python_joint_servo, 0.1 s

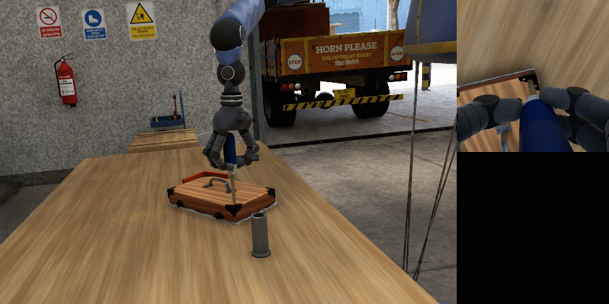R joints 84 -4 -110 79 -68 -6 136, 713 243 925, 6 3 -100, 79 61 6, 17, tips 0 -20 157, 15 16 159, -15 22 159. Torso joints 903. Base. Camera 542 1303 1222, 16 -96 -23, -99 -15 -8
arm.servo_j([1.466, -0.071, -1.925, 1.386, -1.179, -0.101, 2.382])
arm.gripper.move(0.017)
arm.move_thumb(0.000, -0.020, 0.157)
arm.move_index(0.015, 0.016, 0.159)
arm.move_middle(-0.015, 0.022, 0.159)
torso.move(0.903)
base.move(0.000, 0.000, 0.000)

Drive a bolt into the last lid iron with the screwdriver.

arm.servo_j([1.467, -0.068, -1.924, 1.390, -1.179, -0.100, 2.382])
arm.gripper.move(0.002)
arm.move_thumb(0.000, -0.008, 0.150)
arm.move_index(0.015, 0.010, 0.156)
arm.move_middle(-0.015, 0.005, 0.151)
